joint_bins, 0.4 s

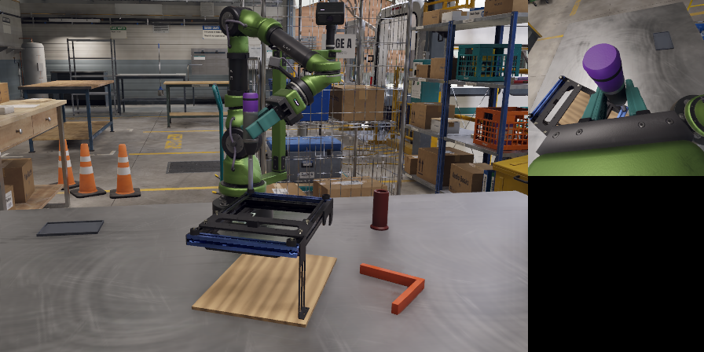R joints -12 -6 -19 124 -87 117 -88, 177 -187 281, -48 -67 -56, -80 59 -3, 35. Camera 859 -1052 431, -58 78 -22, 80 60 0

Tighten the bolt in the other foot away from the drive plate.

128 128 128 128 128 128 128 1
